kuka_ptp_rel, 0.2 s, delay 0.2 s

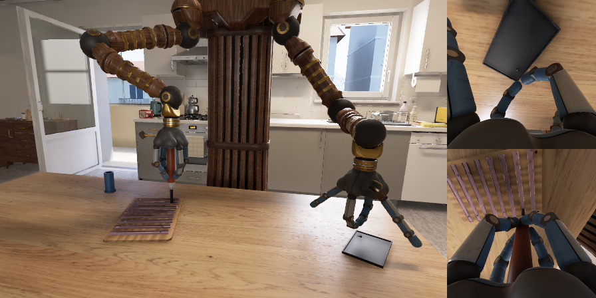R joints 40 79 -125 114 61 -64 -57, 527 -143 126, 5 -2 -100, -79 62 -5, 20, tips 0 -19 178, 20 -8 177, 9 20 176, -17 8 175. L joints 77 36 -84 85 36 -89 146, 593 482 33, 0 0 -100, 78 -62 0, 4, tips 0 12 163, 146 0 157, 0 -12 163, -146 0 157. Torso joints 496. Base. Camera 1362 241 408, -96 -21 -20, -22 98 1

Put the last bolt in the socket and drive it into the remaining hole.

R: PTP_REL {A1 0.85, A2 3.96, A3 3.01, A4 4.39, A5 3.49, A6 -2.03, A7 0.80}
R: GRIP(5.4)
L: PTP_REL {A1 0.49, A2 -0.18, A3 -0.24, A4 0.22, A5 -0.14, A6 0.13, A7 -0.17}
L: GRIP(4.2)
SET_torso({t1 2.0})
SET_base({forward 0.4, left -0.1, turn_left -0.03})
